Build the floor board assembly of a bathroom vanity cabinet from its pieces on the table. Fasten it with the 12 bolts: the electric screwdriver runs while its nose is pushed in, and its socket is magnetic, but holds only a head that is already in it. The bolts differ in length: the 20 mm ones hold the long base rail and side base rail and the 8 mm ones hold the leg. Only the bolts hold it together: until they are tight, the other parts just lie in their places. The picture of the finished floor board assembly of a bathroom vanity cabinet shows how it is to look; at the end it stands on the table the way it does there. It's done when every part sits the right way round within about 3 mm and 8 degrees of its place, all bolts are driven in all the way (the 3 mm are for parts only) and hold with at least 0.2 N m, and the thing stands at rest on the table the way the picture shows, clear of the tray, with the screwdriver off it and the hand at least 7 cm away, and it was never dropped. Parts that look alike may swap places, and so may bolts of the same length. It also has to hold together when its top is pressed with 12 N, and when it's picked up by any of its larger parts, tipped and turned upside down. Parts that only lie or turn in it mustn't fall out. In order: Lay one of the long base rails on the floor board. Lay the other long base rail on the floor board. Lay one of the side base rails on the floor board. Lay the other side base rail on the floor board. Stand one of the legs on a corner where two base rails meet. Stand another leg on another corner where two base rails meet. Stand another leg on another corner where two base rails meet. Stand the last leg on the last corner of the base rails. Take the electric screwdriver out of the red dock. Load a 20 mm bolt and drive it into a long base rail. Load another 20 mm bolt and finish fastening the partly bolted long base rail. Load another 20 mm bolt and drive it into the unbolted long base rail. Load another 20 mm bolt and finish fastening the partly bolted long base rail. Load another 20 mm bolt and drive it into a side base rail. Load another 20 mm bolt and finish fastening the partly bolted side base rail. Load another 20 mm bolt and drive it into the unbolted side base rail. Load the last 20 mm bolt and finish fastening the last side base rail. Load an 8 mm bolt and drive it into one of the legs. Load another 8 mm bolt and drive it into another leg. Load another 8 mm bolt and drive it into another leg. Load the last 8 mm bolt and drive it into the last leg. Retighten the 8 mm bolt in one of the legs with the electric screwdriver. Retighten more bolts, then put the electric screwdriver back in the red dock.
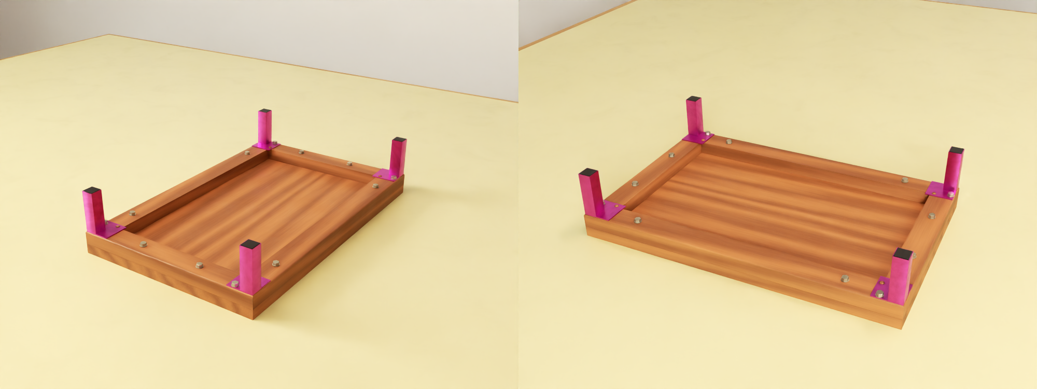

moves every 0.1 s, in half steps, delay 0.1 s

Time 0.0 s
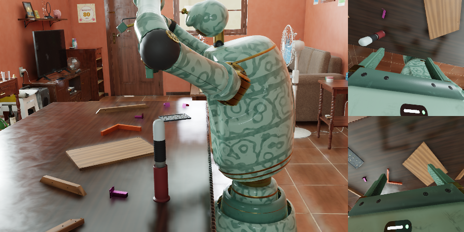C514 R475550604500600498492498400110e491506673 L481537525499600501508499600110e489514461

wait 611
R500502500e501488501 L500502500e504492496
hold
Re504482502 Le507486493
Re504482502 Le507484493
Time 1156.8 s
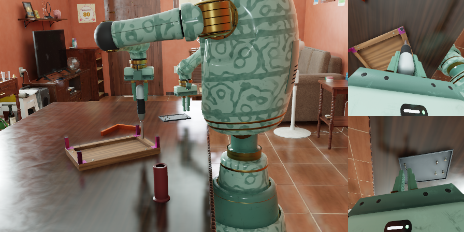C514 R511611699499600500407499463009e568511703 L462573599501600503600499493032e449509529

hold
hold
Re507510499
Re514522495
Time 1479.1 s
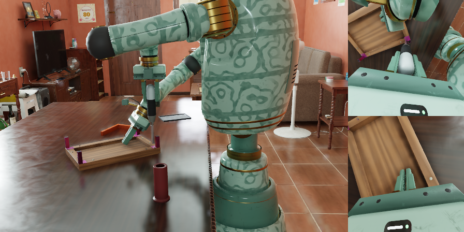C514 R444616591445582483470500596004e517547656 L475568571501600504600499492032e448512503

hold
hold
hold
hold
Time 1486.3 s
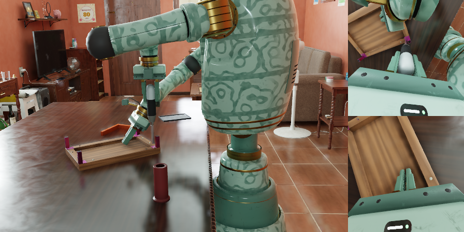C514 R444616591445582483470500596004e517547656 L475568571501600504600499492032e448512503

hold
hold
hold
hold
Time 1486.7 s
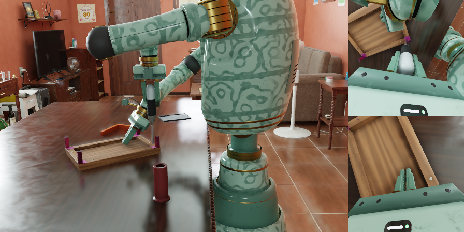C514 R444616591445582483470500596004e517547656 L475568571501600504600499492032e448512503

hold
hold
hold
hold
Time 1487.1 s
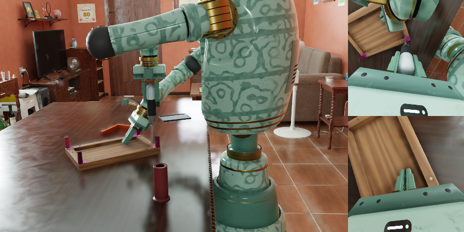C514 R444616591445582483470500596004e517547656 L475568571501600504600499492032e448512503

hold
hold
hold
hold
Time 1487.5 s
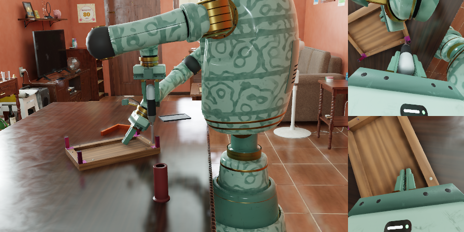C514 R444616591445582483470500596004e517547656 L475568571501600504600499492032e448512503

hold
hold
hold
hold
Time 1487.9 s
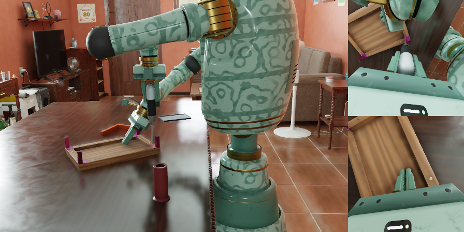C514 R444616591445582483470500596004e517547656 L475568571501600504600499492032e448512503

hold
hold
hold
hold
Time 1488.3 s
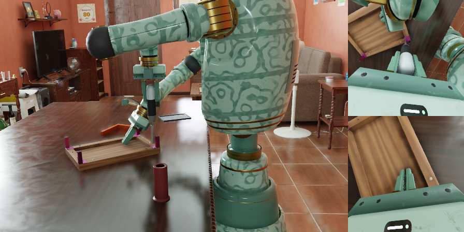C514 R444616591445582483470500596004e517547656 L475568571501600504600499492032e448512503

hold
hold
hold
hold
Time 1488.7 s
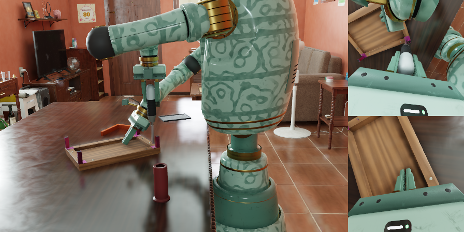C514 R444616591445582483470500596004e517547656 L475568571501600504600499492032e448512503

hold
hold
hold
hold
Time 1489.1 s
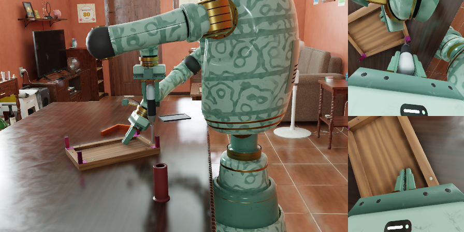C514 R444616591445582483470500596004e517547656 L475568571501600504600499492032e448512503

hold
hold
hold
hold
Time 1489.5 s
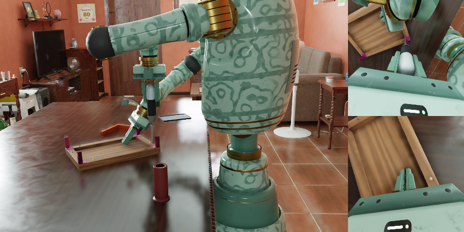C514 R444616591445582483470500596004e517547656 L475568571501600504600499492032e448512503

hold
hold
hold
hold
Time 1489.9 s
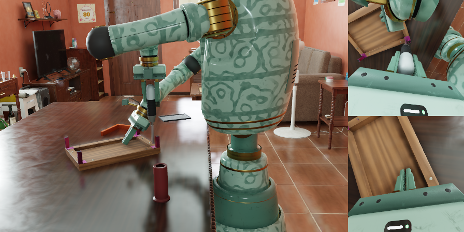C514 R444616591445582483470500596004e517547656 L475568571501600504600499492032e448512503

hold
L503502497
L506504497
L509506498
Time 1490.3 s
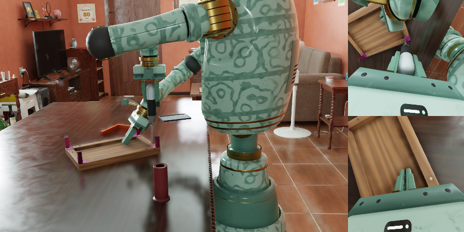C514 R444616591445582483470500596004e517547656 L475568570501600504600499492032e448512503

L509508498
L506506497
L501504499
L500502500e501512499
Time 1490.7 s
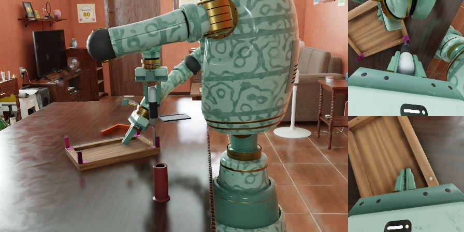C514 R444616591445582483470500596004e517547656 L476570570501600504600499492032e449514503

hold
hold
hold
hold
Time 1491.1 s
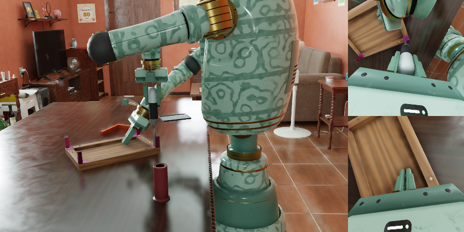C514 R444616591445582483470500596004e517547656 L476571570501600504600499492032e449515503

hold
hold
hold
hold
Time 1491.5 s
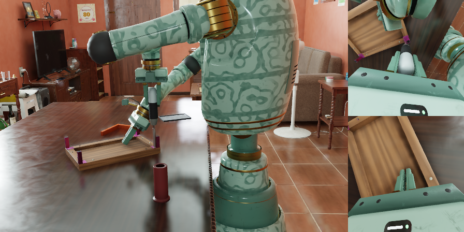C514 R444616591445582483470500596004e517547656 L476571570501600504600499492032e449515503

hold
hold
hold
hold
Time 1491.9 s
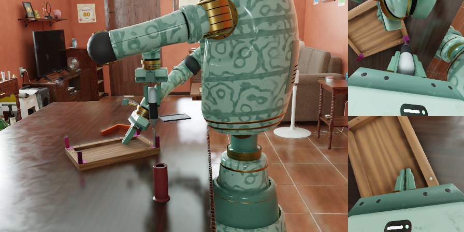C514 R444616591445582483470500596004e517547656 L476571570501600504600499492032e449515503

L500498497
hold
L499498499
hold
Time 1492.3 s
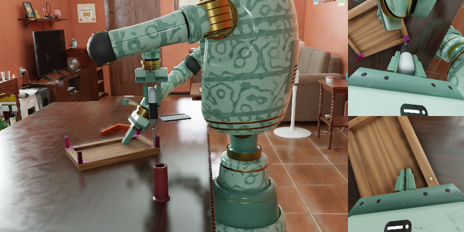C514 R444616591445582483470500596004e517547656 L476571570501600504600499492032e449515502

L500498500
hold
hold
hold
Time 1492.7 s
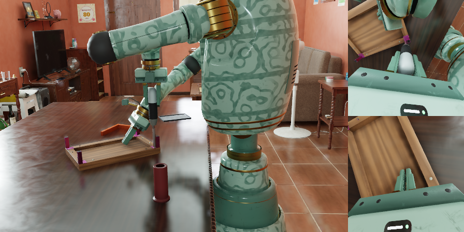C514 R444616591445582483470500596004e517547656 L476571570501600504600499492032e449515502

hold
hold
hold
hold
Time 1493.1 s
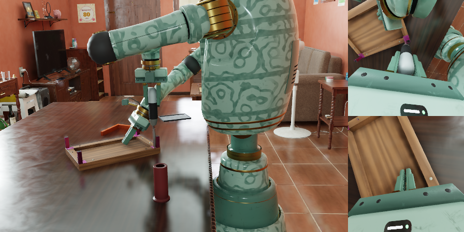C514 R444616591445582483470500596004e517547656 L476571570501600504600499492032e449515502

hold
L500502500
L500506500
L500508500
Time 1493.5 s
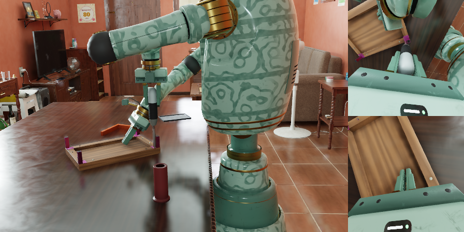C514 R444616591445582483470500596004e517547656 L476571570501600504600499492032e449516502

L500510500
L500510500
hold
hold
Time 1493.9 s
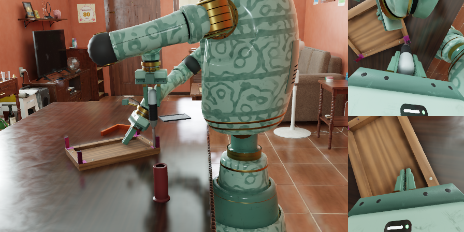C514 R444616591445582483470500596004e517547656 L476572570501600504600499492032e449516502

hold
L500508500
hold
hold
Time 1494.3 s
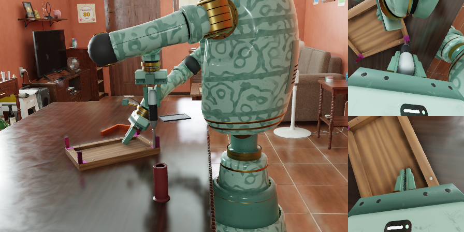C514 R444616591445582483470500596004e517547656 L476573570501600504600499493032e449517502

L501508499
hold
hold
L500508500
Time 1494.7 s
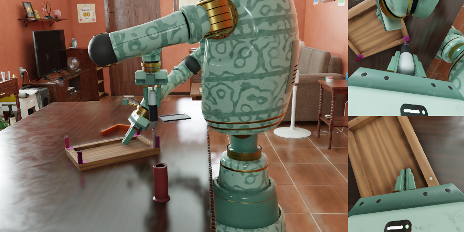C514 R444616591445582483470500596004e517547656 L476573570501600504600499492032e449517502

hold
hold
hold
hold
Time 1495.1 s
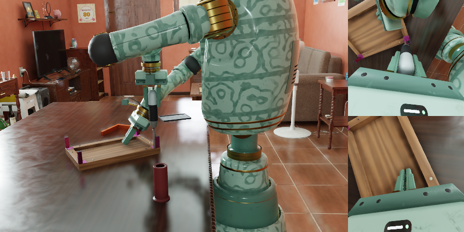C514 R444616591445582483470500596004e517547656 L476573570501600504600499492032e449517503

hold
hold
hold
L500510500
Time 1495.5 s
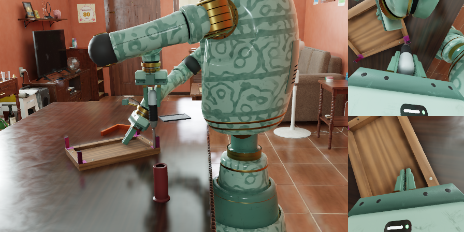C514 R444616591445582483470500596004e517547656 L476573570501600504600499492032e449517503

hold
hold
hold
hold
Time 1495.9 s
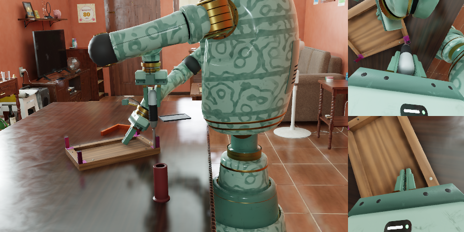C514 R444616591445582483470500596004e517547656 L476573570501600504600499492032e449517503

hold
hold
hold
hold
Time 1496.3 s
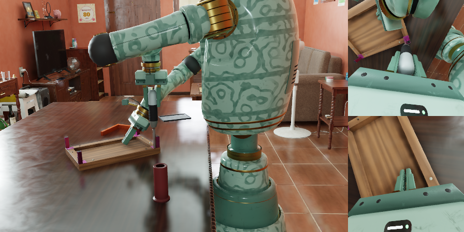C514 R444616591445582483470500596004e517547656 L476573570501600504600499492032e449517503

hold
hold
hold
hold
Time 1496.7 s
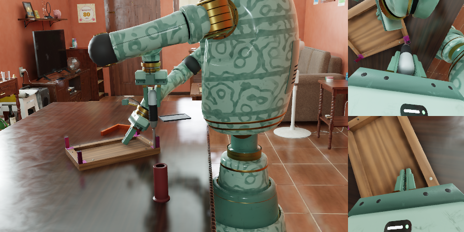C514 R444616591445582483470500596004e517547656 L476573570501600504600499492032e449517503

hold
hold
hold
hold
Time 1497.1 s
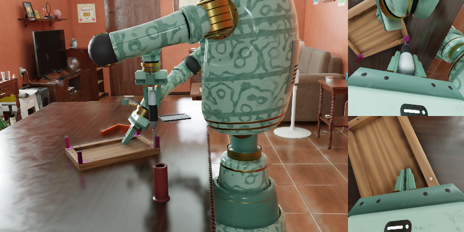C514 R444616591445582483470500596004e517547656 L476573570501600504600499492032e449517503

hold
hold
hold
hold
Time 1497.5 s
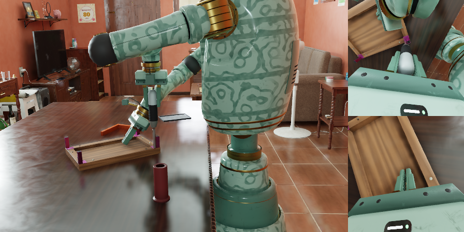C514 R444616591445582483470500596004e517547656 L476573570501600504600499492032e449517503

hold
hold
hold
hold
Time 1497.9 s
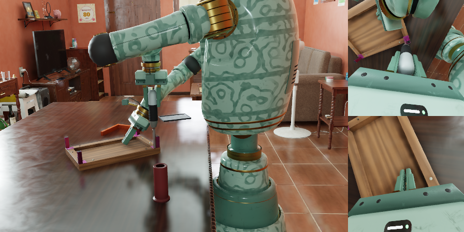C514 R444616591445582483470500596004e517547656 L476573570501600504600499492032e449517503

hold
L500492500
L499452499
L493424495
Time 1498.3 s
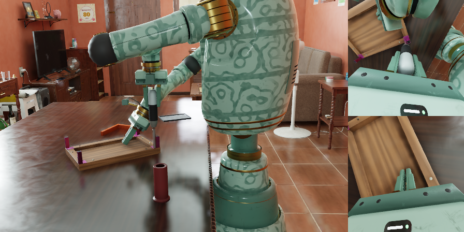C514 R444616591445582483470500596004e517547656 L476571570501600504600499492032e449513503

L482424489
L465444483
L444466475
L431480469
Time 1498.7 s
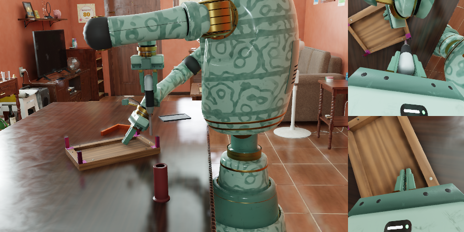C514 R444616591445582483470500596004e517547656 L472558568501600504600499492032e448505499

L421488464
L420492462
L421498464e515512460
L421500464
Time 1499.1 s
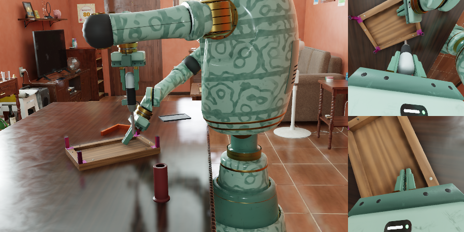C514 R444616591445582483470500596004e517547656 L456555560502600504600498492032e451504488

L422500463
L421498461
L421496464
L421496467
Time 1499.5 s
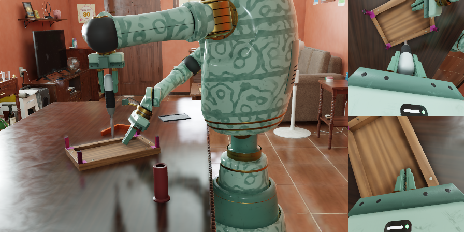C514 R444616591445582483470500596004e517547656 L438555552502600504600498492032e453506481

L421496467
L425498466
L433502469
L447512475
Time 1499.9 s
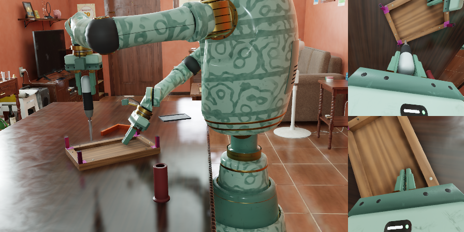C514 R444616591445582483470500596004e517547656 L421555545502600504600498492032e454506480

L468526486
L483536494
L494542500
L499538501
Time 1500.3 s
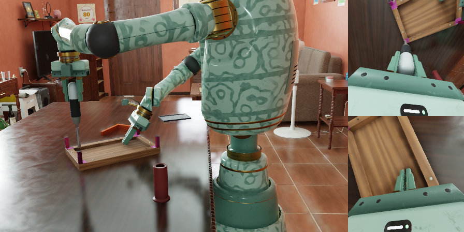C514 R444616591445582483470500596004e517547656 L413561541502600504600499492032e454509481

L501528501
L501516501
hold
hold
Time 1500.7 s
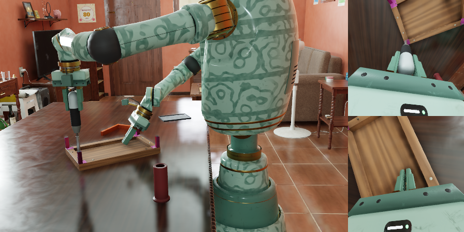C514 R444616591445582483470500596004e517547656 L413568541502600504600499492032e454513481

hold
hold
hold
hold
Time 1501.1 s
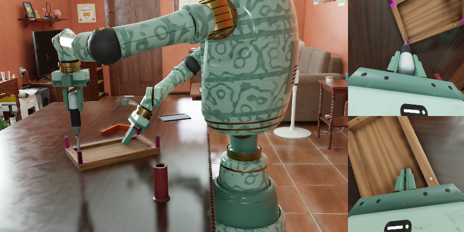C514 R444616591445582483470500596004e516547656 L413568541501600504600499492032e455513481

hold
hold
hold
hold
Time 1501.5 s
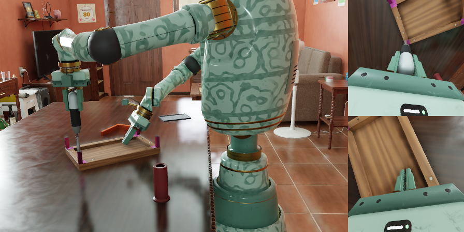C514 R444616591445582483470500596004e516547656 L413568541501600504600499492032e454513481

hold
hold
hold
hold
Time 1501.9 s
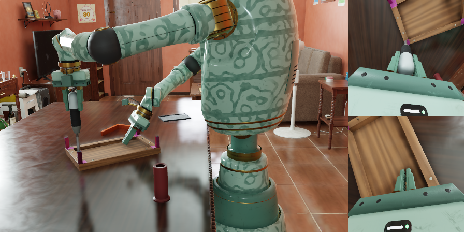C514 R444616591445582483470500596004e516547656 L413568541501600504600499492032e454513481

hold
hold
hold
hold
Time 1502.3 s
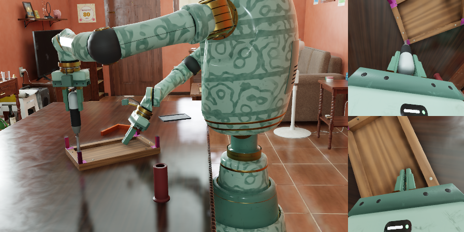C514 R444616591445582483470500596004e516547656 L413568541501600504600499492032e454513481

hold
hold
hold
hold
